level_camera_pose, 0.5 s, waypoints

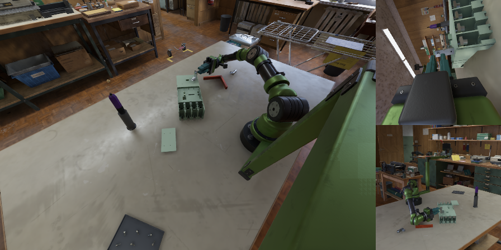R 76 424 709, -70 -7 -71, -5 100 -5, 13. Camera 536, 0 81 58, 100 0 0
R519606427430493429495600495013

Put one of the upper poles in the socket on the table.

R515606423431495428496600496013
